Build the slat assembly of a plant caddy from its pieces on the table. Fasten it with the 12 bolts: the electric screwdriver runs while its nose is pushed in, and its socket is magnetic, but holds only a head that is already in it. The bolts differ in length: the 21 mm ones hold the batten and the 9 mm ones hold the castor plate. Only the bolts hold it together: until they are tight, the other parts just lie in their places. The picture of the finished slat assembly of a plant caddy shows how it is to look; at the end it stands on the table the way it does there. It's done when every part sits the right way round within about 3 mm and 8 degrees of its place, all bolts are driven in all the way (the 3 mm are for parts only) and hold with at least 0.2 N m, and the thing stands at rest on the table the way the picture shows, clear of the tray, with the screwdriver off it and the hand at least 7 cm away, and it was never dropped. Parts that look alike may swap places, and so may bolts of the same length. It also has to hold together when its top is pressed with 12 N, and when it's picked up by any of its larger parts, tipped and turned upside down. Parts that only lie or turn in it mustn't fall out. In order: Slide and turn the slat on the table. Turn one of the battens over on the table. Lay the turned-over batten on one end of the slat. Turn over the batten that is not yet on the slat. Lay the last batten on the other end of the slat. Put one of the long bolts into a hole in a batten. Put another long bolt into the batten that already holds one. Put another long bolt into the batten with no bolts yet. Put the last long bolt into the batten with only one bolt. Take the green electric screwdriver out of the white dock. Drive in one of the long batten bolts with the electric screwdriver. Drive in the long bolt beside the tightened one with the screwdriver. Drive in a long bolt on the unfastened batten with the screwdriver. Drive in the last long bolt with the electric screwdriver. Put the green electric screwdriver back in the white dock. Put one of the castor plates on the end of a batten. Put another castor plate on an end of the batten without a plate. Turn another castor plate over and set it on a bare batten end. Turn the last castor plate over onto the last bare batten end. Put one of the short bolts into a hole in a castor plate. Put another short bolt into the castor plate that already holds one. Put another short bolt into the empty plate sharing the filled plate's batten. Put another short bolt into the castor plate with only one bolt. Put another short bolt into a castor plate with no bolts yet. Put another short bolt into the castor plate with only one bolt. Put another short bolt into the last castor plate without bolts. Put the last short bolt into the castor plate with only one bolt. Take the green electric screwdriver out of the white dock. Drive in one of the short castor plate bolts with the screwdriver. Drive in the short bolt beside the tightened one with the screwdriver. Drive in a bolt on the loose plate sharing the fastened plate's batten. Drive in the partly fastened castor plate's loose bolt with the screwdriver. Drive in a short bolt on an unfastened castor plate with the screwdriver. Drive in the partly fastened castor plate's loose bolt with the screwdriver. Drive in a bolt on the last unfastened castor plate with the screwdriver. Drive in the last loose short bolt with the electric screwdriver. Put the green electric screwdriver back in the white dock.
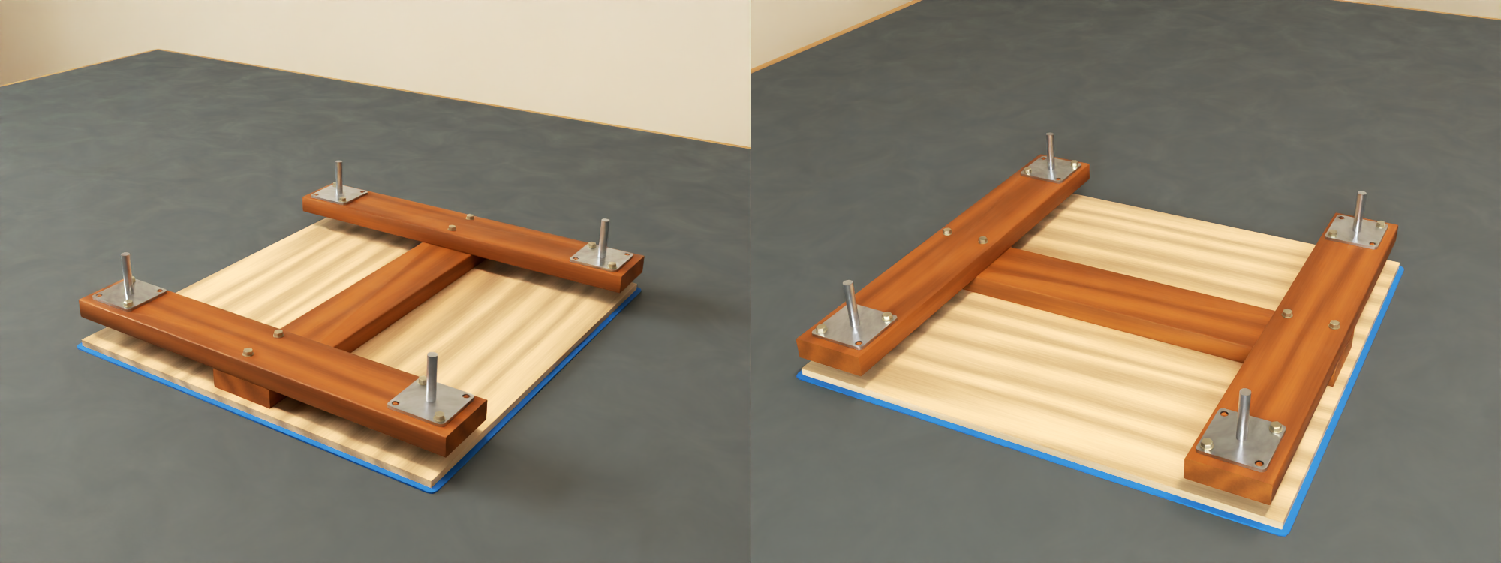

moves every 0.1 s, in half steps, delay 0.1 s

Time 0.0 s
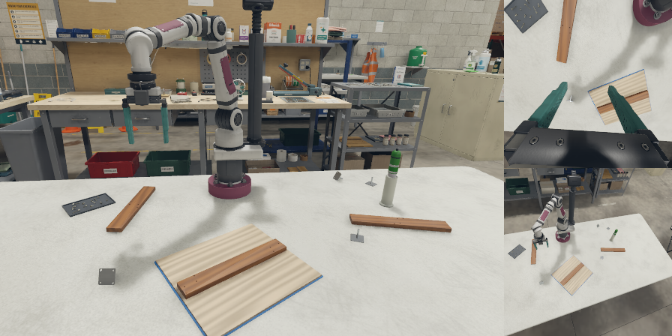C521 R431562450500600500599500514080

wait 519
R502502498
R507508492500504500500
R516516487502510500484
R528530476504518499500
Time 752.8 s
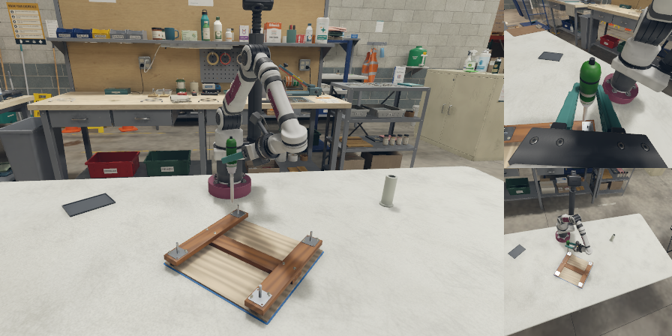C521 R484579464433541561567500574031

R498508500
R500502500
hold
hold
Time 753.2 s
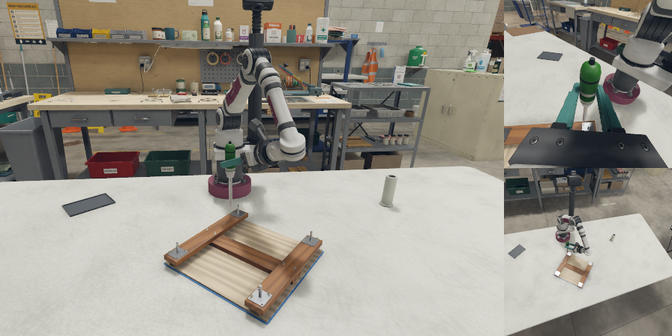C521 R484581464433541561567500574031

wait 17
R500502500
R502506498
R503512495
R505516495
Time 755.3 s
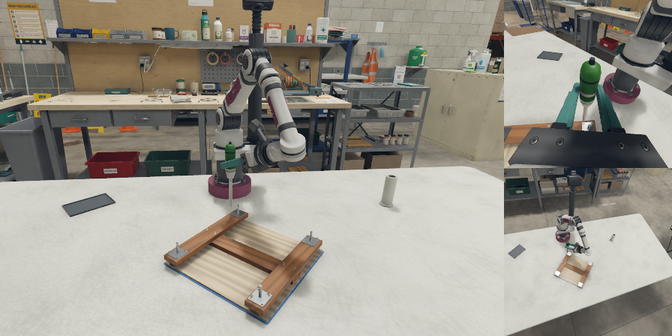C521 R484581463433541561567500574031

R505514497
R504510497
R502508498
R500508500
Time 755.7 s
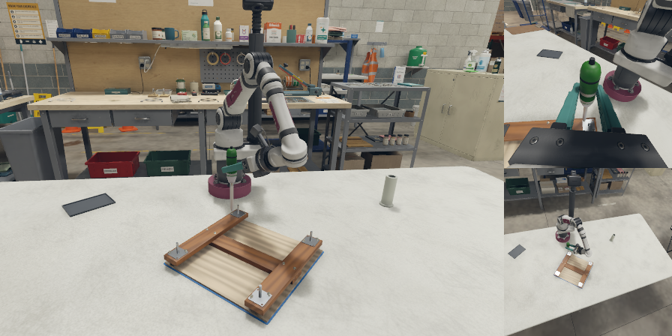C521 R485585463433541561567500574031

R500508500
R500508500
R500508500
R500508500
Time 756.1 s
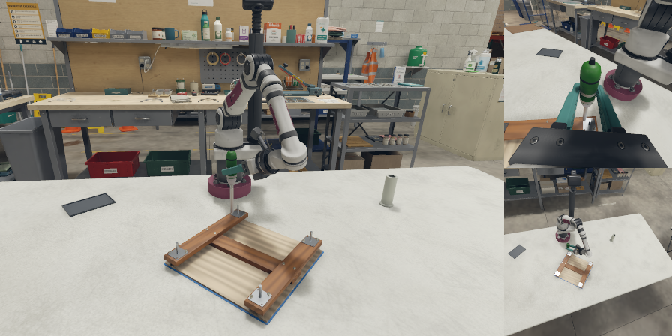C521 R485586462433541561567500574031

R500508500
R498506502
hold
R498504500
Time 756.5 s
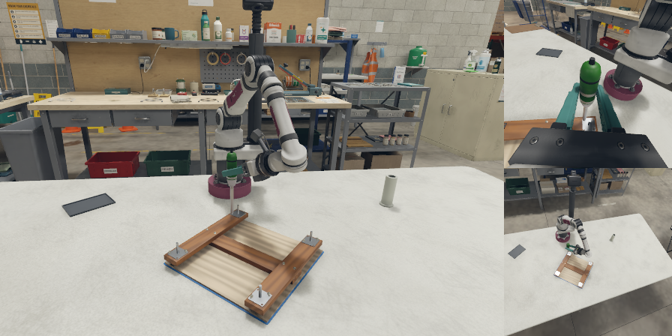C521 R485587463433541562567500574031

R500504500
R500504500
R500504500
R500504500
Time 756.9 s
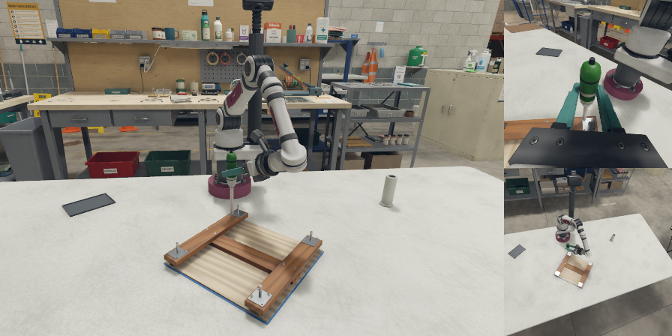C521 R484588463432541561567500574031

hold
R500504500
hold
hold
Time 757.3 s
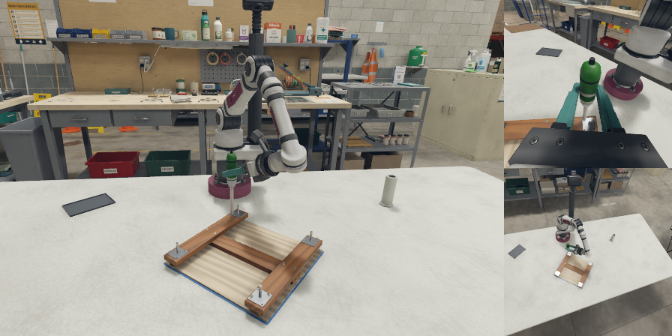C521 R485588463432541561567500574031

hold
hold
hold
hold
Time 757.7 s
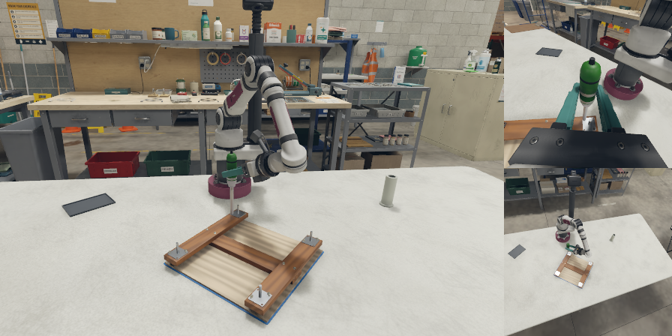C521 R485588463432541561567500574031

hold
hold
hold
R500504500
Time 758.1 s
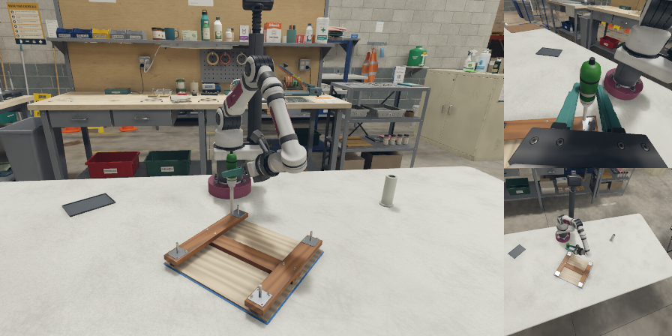C521 R485588463432541561567500574031

hold
hold
R500504500
hold
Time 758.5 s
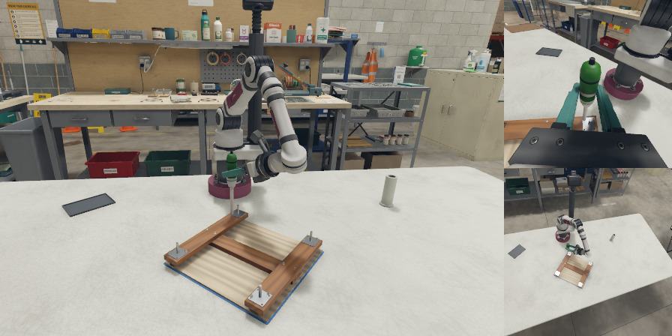C521 R485588463432541561567500574031

hold
R500504500
hold
hold
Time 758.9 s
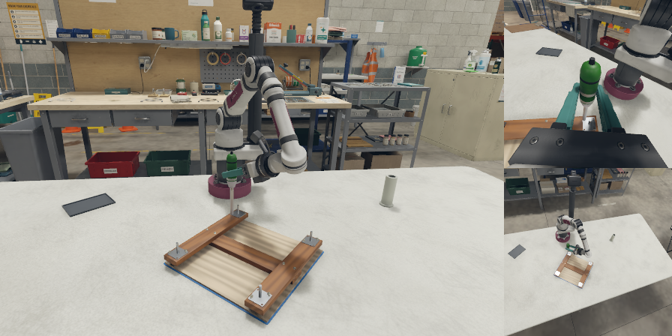C521 R485588463432541561567500574031

R500504502
hold
R500504500
hold
hold
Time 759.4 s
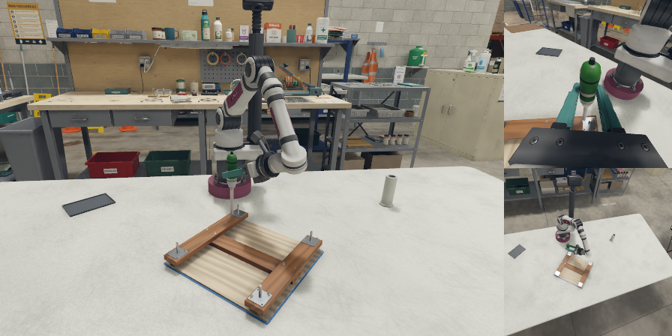C521 R485589463432541561567500574031

hold
hold
hold
hold
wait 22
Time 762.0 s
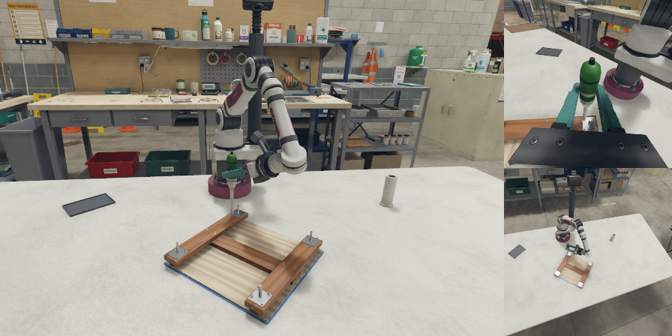C521 R485589463432541561567500574031

hold
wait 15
R500500500
R500494500
R500488502
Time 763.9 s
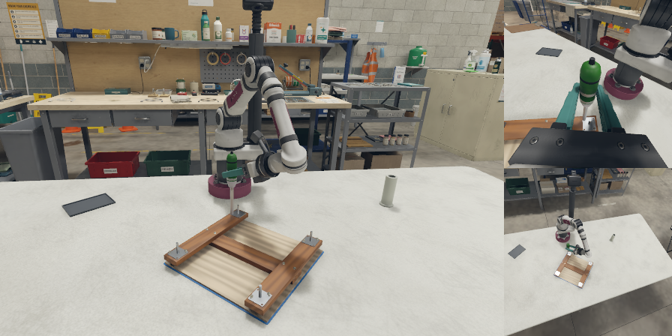C521 R485588463432541561567500574031

R500478502498500498500
R504460499495500497500
R510450498491500496500
R519448502491500496500
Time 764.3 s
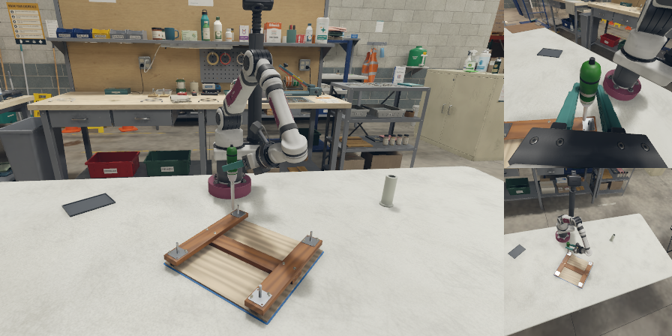C521 R485582463433544560567501574031

R526454507493500495500
R528478508500500498500
R526502509505500503500
R520524508509500506500
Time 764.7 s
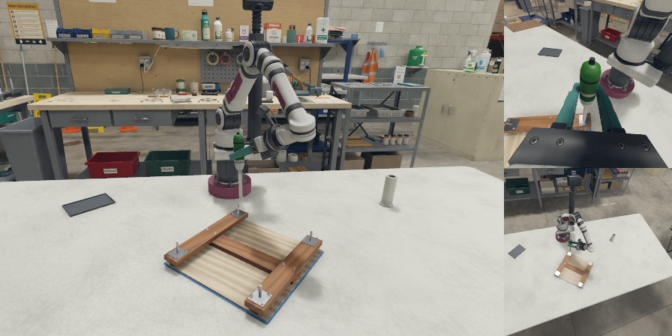C521 R491575464434548558567502574031

R514534507511500506500
R507528505509500504500
R502518502
hold
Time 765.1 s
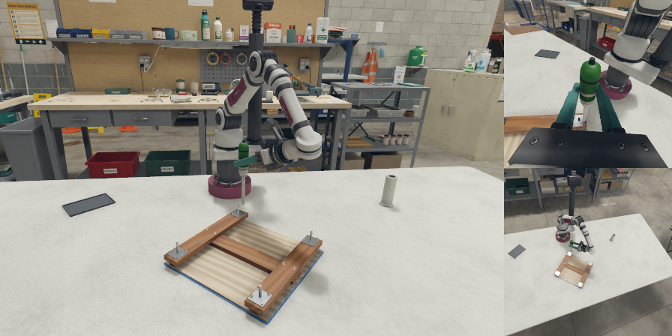C521 R493581465432541561567500574031

hold
hold
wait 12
R502500500
R502504500
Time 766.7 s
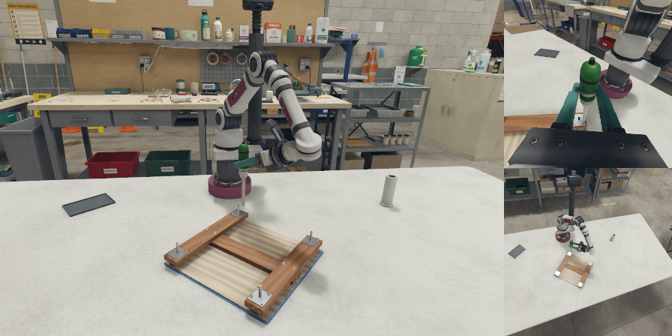C521 R493581465432541561567500574031

R502510500
R502514498
R503516495
R503516495
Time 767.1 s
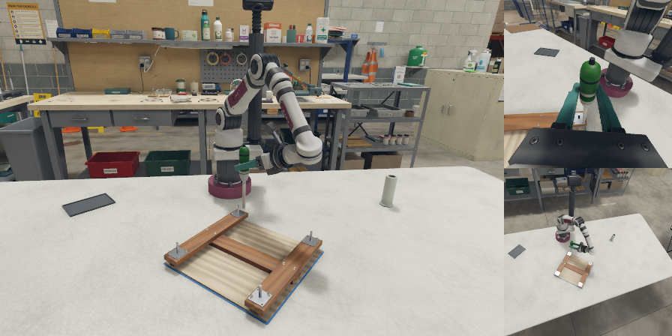C521 R494584465432541561567500574031

R502512498
R500508500
R500508500
R500508500
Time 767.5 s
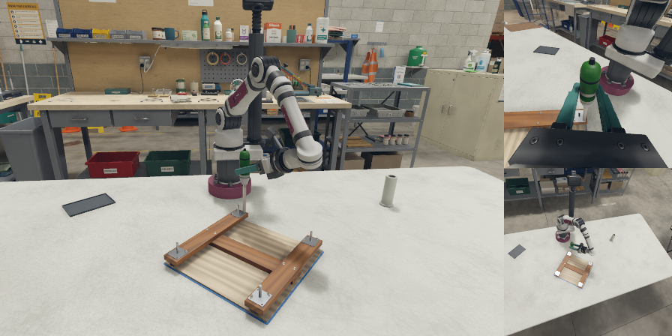C521 R494587464432541561567500574031

R500506500
R500504500
R500504500
hold
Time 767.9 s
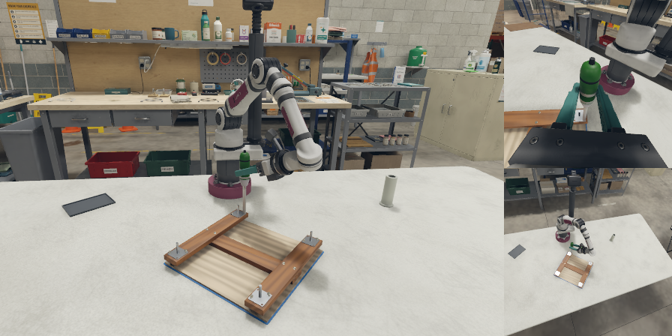C521 R494588464432541561567500574031

R500504500
hold
R500504500
R500504500
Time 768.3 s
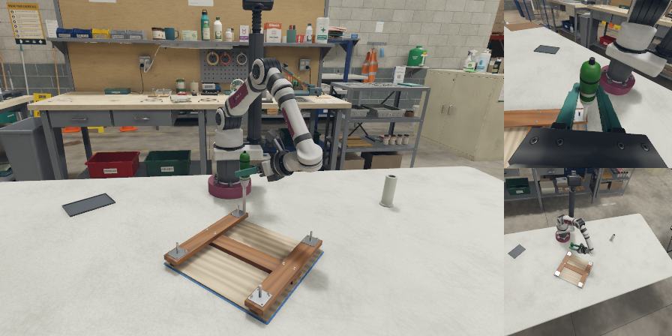C521 R494588464432541560566500575031

R500506500
hold
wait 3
R498504500
hold
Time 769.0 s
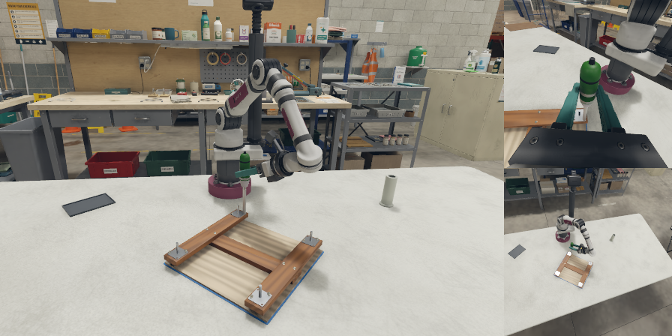C521 R494588464432541561567500574031

R500504500
hold
hold
hold
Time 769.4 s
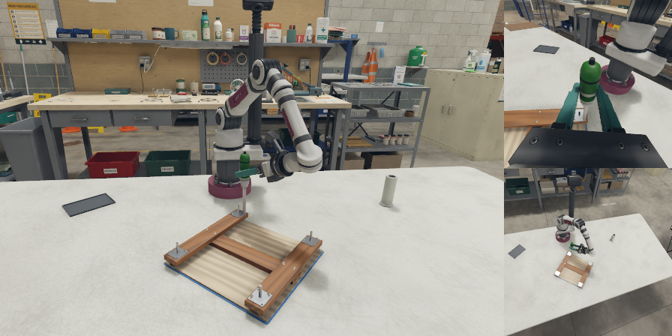C521 R494589464432541561567500574031

hold
hold
hold
hold
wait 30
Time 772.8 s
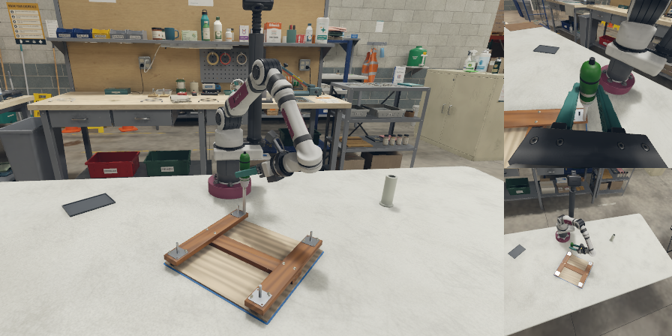C521 R494589464432541561567500574031

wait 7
R500502500
R500498500
R500492500
R498486498
R497480495500498498500
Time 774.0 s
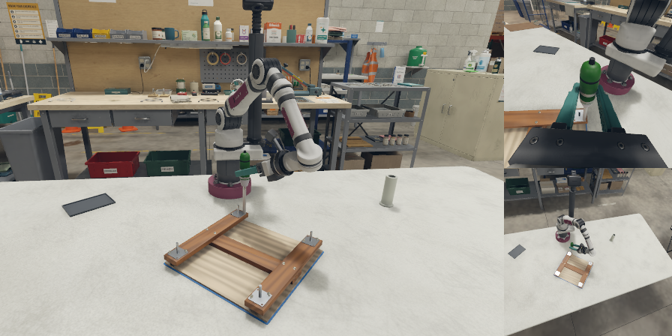C521 R494588464432541561567500574031

R493474485498494498500
R488476474493488497500
R481480459491482496500
R474482444491476494500
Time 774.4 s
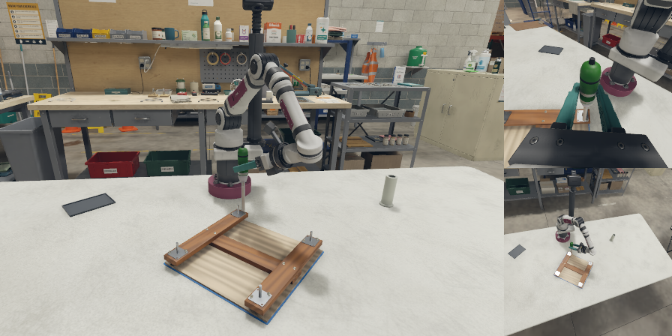C521 R493583461431544557564501577031

R465486432491470496500
R458488427491468498500
R452486428494468499500
R447486431498468502500
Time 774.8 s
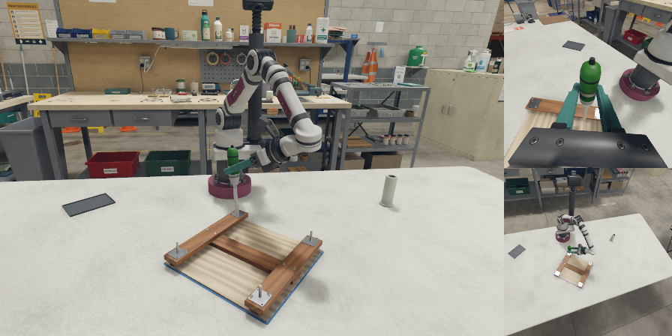C521 R484580446422551536545505589031

R441490433501468504500
R437492432503470505500
R432492428504472507500
R430496429504476507500
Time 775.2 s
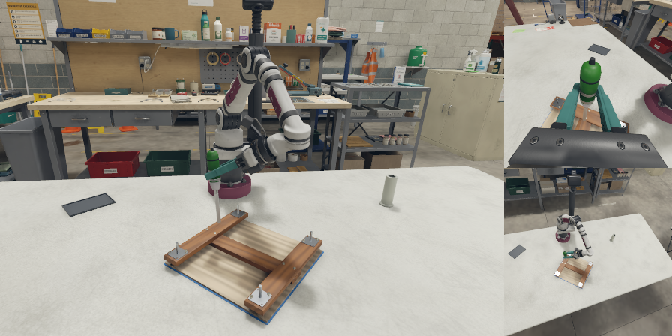C521 R473578433415549521526504596031

R428498431503478505500
R430500437503482505500
R431504443504484507500
R441508451504486507500
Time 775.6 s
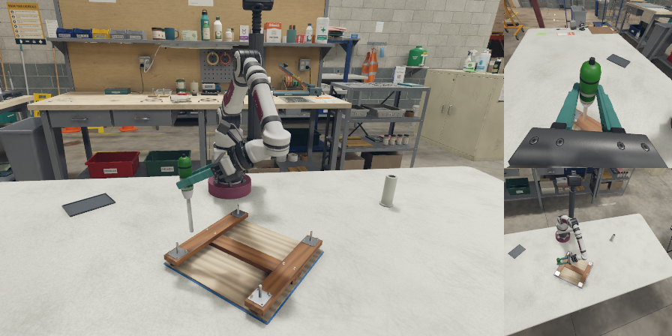C521 R457577418411544510512502599031

R456510464503490505500
R473512477502494502500
R487512488
R495508495500498502500
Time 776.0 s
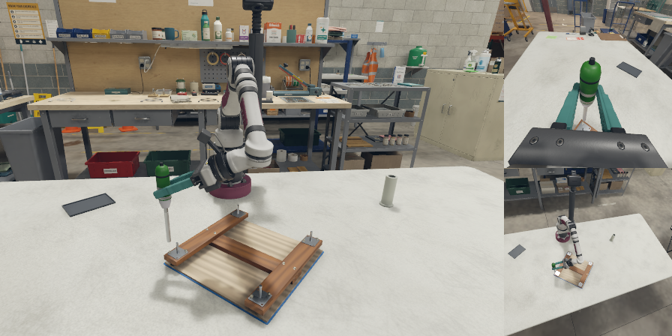C521 R447580410409541504505500600031

hold
hold
hold
hold
hold
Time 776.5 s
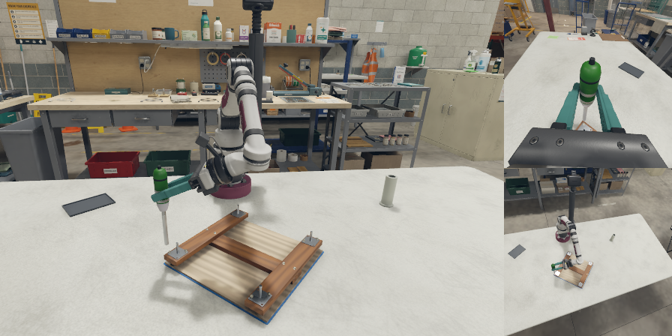C521 R446581409409540504504500600031

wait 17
R502504502
R502508502
R504512501
R506516501
R506514501
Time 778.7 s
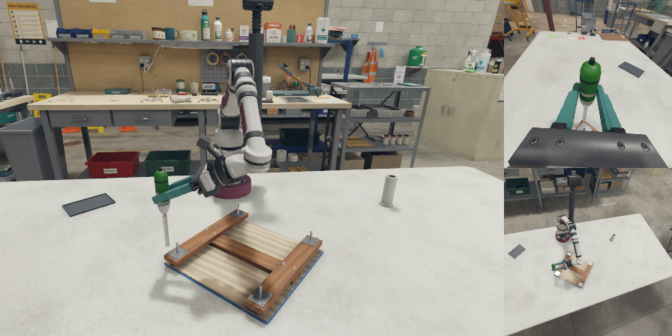C521 R447582410409540504504500600031

R504512499
R500510498
R500508500
R500506500
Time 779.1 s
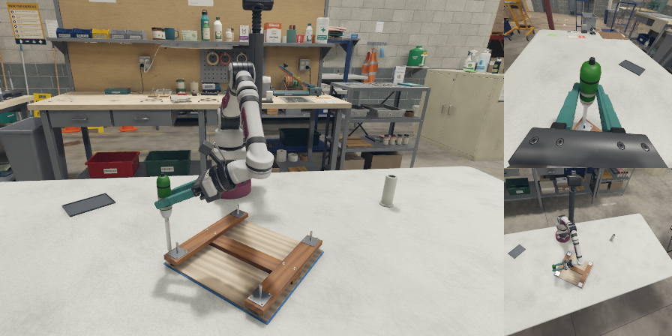C521 R448585410409540504504500600031

R500506500
R500506500
R500508500
R500508500
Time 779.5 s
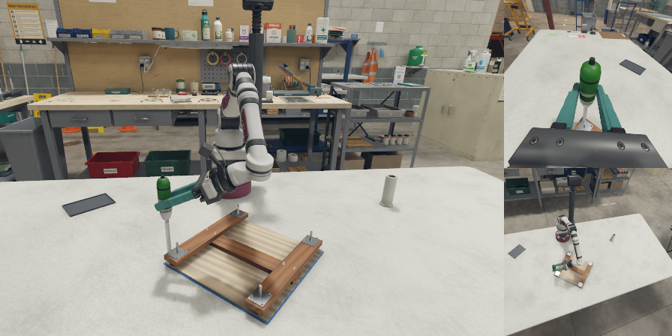C521 R448587410408540504504500600031

R500508500
hold
R500504498
hold
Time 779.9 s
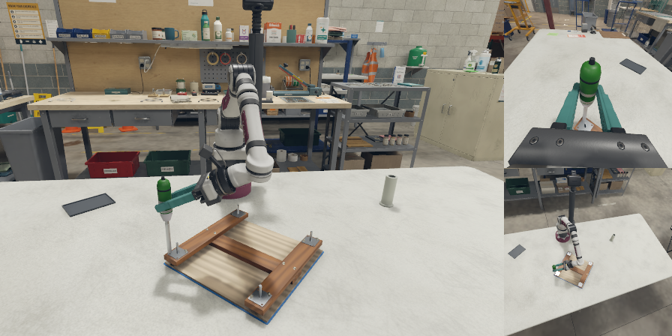C521 R448587409409540503504500600031

hold
hold
hold
hold
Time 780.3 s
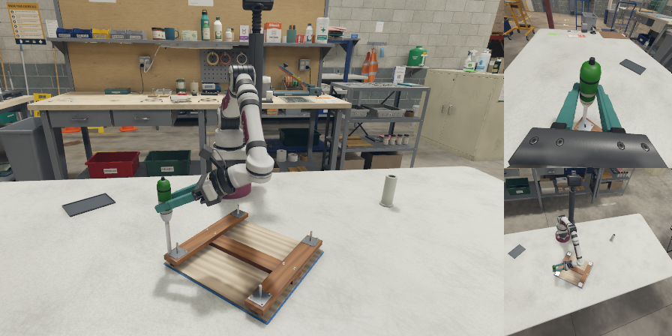C521 R448587409409540504504499600031

R500506502
hold
hold
hold
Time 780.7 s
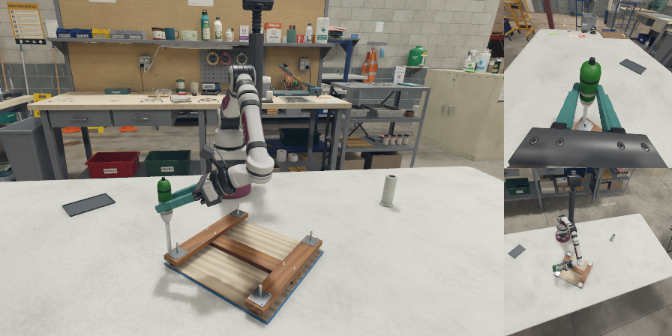C521 R448588409408540504504500600031

hold
hold
hold
hold
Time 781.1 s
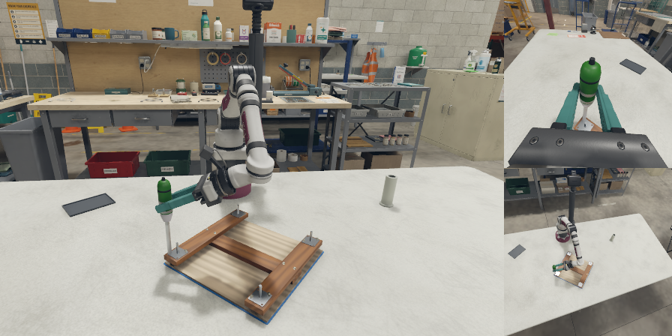C521 R448588409408540504504500600031

R500504500
hold
hold
R500506500
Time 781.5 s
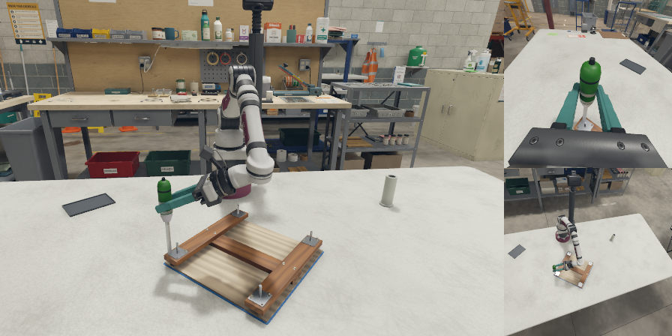C521 R448588409408540504504500600031

hold
hold
R498504500
hold
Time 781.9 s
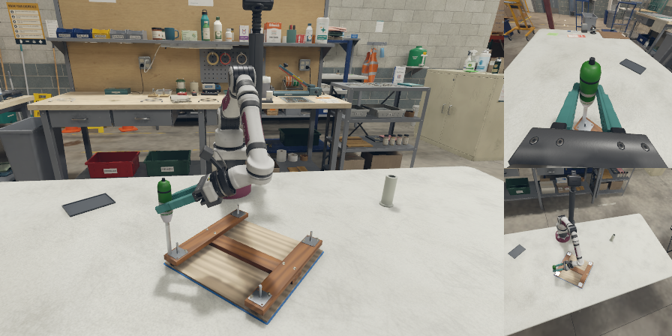C521 R448588409408540504504500600031

hold
R500506500
hold
hold
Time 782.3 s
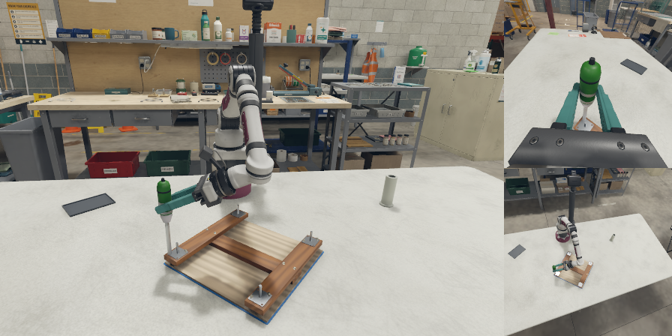C521 R448588409408540503503499600031

hold
hold
hold
hold
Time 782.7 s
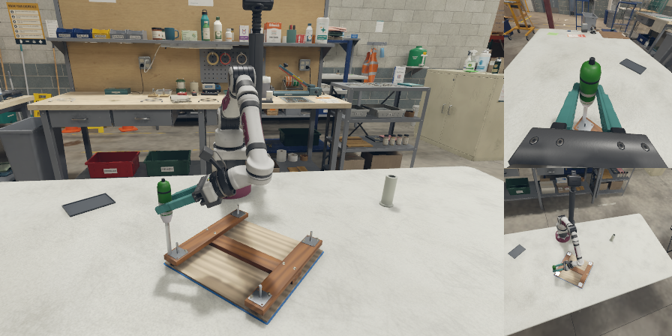C521 R448588409408540504504499600031

hold
hold
hold
hold
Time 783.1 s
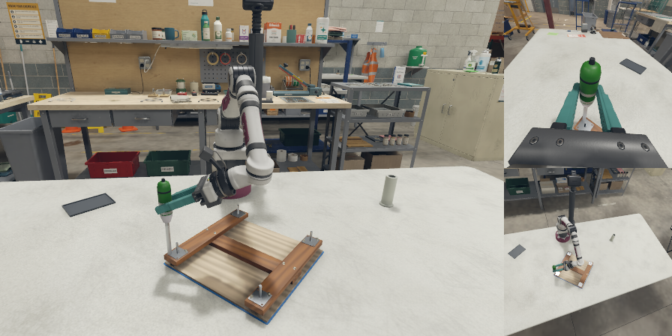C521 R448588409408540504504499600031

hold
hold
hold
hold
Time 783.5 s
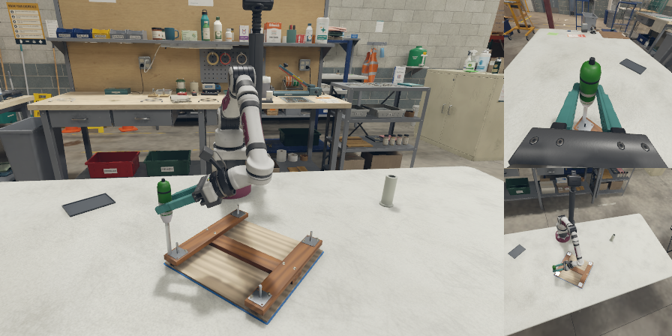C521 R448588409408540504504499600031

hold
hold
R500500502
R500494502
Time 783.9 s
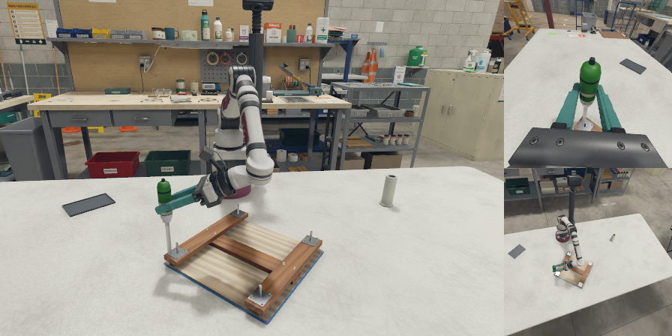C521 R448588409408540504504499600031

R500488500
R500478500
R502464500
R506458501
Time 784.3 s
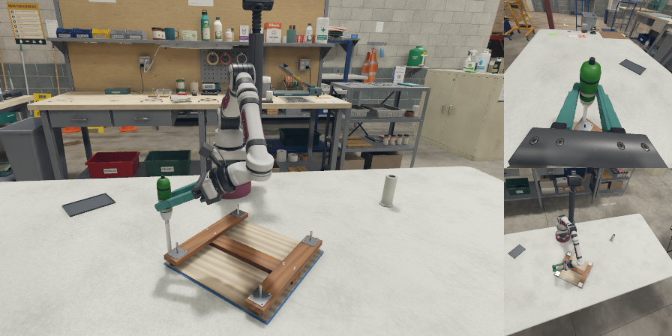C521 R448586409409541504504500600031

R517454503498500500500
R526460507
R530478508
R528498506
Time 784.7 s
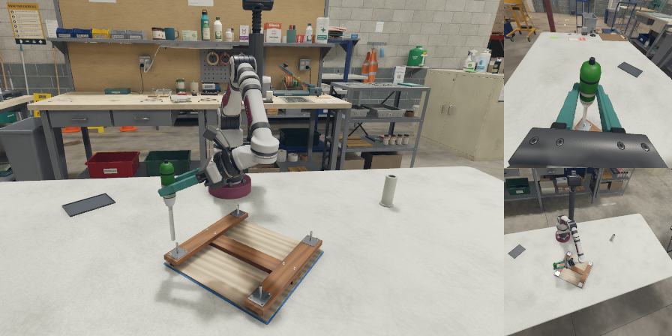C521 R451577410409541503504501600031

R521514504
R511524504502500500500
R504522501
R502512500
